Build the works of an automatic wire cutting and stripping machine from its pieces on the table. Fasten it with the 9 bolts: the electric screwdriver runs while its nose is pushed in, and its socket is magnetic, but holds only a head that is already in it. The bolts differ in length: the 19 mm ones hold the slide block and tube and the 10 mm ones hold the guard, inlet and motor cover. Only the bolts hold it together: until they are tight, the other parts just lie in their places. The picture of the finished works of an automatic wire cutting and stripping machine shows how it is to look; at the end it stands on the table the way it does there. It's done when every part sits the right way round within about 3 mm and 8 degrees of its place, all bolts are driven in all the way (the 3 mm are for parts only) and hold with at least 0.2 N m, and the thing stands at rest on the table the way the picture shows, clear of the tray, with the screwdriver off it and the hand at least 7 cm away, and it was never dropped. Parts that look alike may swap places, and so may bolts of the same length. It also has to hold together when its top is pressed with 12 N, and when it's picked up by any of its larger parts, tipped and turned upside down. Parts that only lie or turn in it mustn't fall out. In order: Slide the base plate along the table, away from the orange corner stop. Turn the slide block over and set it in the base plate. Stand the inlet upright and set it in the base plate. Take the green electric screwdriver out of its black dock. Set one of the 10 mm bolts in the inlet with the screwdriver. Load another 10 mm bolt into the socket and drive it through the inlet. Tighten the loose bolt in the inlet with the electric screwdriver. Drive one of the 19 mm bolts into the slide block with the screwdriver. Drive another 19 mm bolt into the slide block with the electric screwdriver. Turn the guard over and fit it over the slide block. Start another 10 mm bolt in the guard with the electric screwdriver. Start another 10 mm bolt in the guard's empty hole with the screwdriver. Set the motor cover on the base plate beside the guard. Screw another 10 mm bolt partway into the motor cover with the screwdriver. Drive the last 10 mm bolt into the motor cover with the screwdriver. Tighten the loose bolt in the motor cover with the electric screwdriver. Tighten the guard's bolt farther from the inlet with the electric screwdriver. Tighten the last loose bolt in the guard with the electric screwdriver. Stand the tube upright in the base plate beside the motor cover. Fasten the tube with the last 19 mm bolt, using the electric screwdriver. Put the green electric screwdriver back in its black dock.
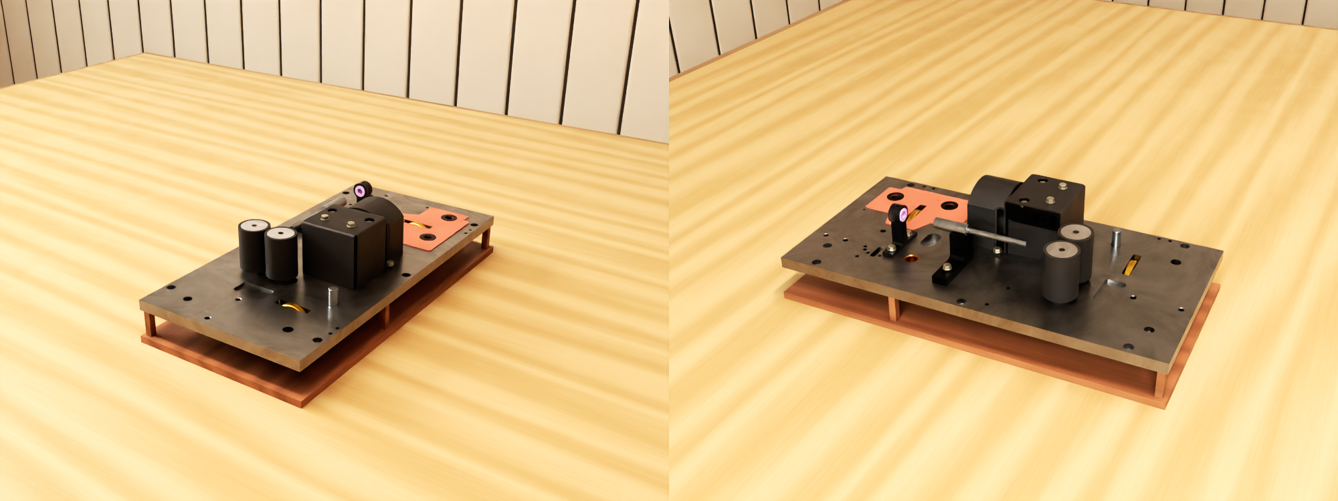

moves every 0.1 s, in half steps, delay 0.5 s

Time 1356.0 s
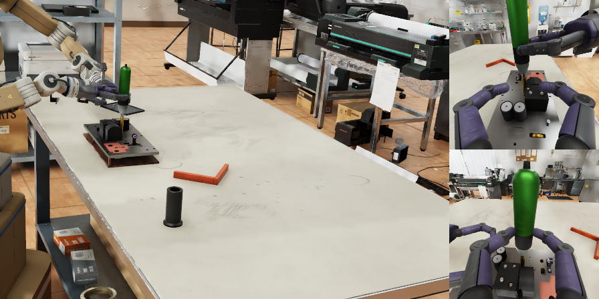C519 R429629734585519549550502413027t500478645i500521646e330630659 L422640748548518414413499451046t500532630i500469631e354608849

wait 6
R497498500
R497502500
R497504500
R497508500
hold
R497506500
hold
R500506500
hold
hold
hold
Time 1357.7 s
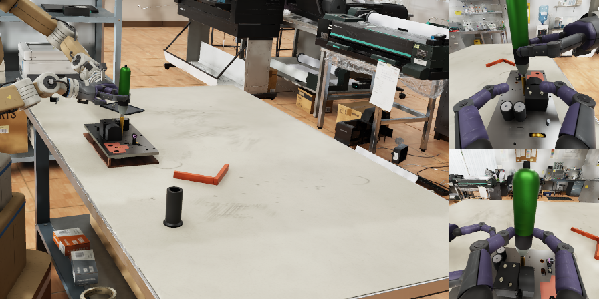C519 R429629734585518549550502413027t500478645i500521646e330630659 L422640748548518414413499451046t500532630i500469631e354608849

hold
hold
hold
hold
hold
